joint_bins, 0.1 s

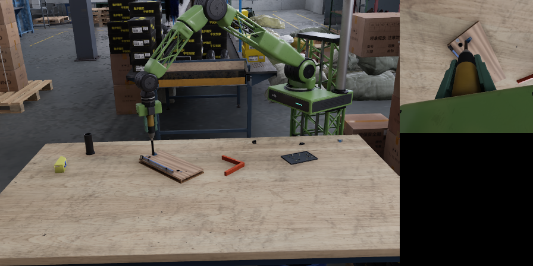R joints 1 53 83 3 44 -86, 988 0 154, -1 3 -100, -99 11 1, 34. Torso joints 700. Base. Camera 1669 1693 845, -45 -81 -37, -87 50 -3

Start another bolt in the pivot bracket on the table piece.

128 128 128 128 128 128 57 128 128 128 128
